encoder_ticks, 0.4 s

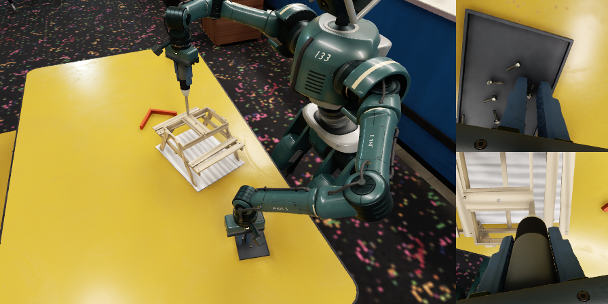R joints 101 46 -86 98 99 -100 24, 466 -209 320, 1 1 -100, 49 -87 0, 36. L joints 77 51 -110 95 78 -61 128, 444 277 16, 0 0 -100, 99 -16 0, 12. Torso joints 408. Base. Camera 667 712 885, -26 -66 -70, -93 37 0
3197,2568,1074,3168,3178,906,2324,36,2927,2628,801,3124,2941,1349,3509,12,408,0,0,2048

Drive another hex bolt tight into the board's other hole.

3195,2568,1070,3169,3176,905,2325,0,2924,2629,802,3116,2943,1352,3500,12,407,0,0,2048
